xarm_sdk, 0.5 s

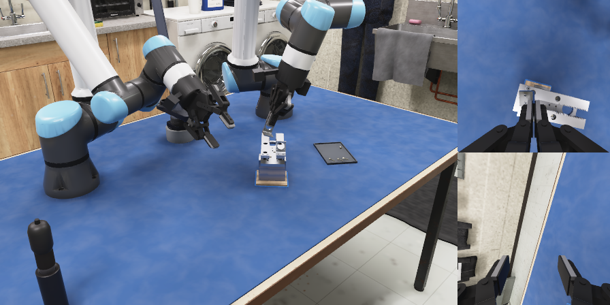R 450 -199 222, 84 0 -55, -53 -24 -81, 62. L 438 -5 202, -26 -21 -94, -84 53 11, 2. Camera 1119 -760 592, -68 59 -44, 67 75 -1
right.set_servo_cartesian([450.1, -198.8, 221.9, -123.8, -11.8, -82.4])
right.set_gripper_position(618)
left.set_servo_cartesian([437.8, -4.6, 202.4, 173.1, -18.6, -120.1])
left.set_gripper_position(17)

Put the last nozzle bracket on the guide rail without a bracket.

right.set_servo_cartesian([456.2, -261.2, 228.1, -137.7, -26.6, -72.1])
left.set_servo_cartesian([423.5, -10.5, 182.2, 178.8, -4.5, -133.7])
left.set_gripper_position(0)
